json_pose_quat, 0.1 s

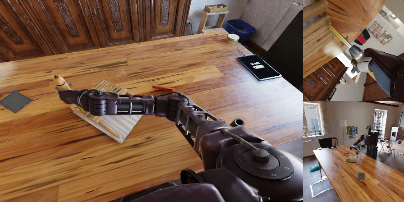R 583 114 185, 100 1 -9, -3 98 -19, 0, tips 16 57 96, 17 61 105, 4 36 103, -10 47 101, -23 57 91. Base. Head -24 53. Camera 118 -32 578, 55 -24 -80, -41 -91 0
{"arm": {"position": [0.583, 0.114, 0.185], "rotation": [0.670, -0.074, 0.736, -0.060], "gripper": 0.000, "thumb": [0.016, 0.057, 0.096], "index": [0.017, 0.061, 0.105], "middle": [0.004, 0.036, 0.103], "ring": [-0.010, 0.047, 0.101], "little": [-0.023, 0.057, 0.091]}, "base": [0.000, 0.000, 0.000], "head": [-0.419, 0.926]}

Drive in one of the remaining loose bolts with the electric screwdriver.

{"arm": {"position": [0.582, 0.115, 0.182], "rotation": [0.670, -0.074, 0.736, -0.061], "thumb": [0.020, 0.080, 0.077], "index": [0.017, 0.046, 0.101], "middle": [0.004, 0.030, 0.101], "little": [-0.024, 0.057, 0.091]}}
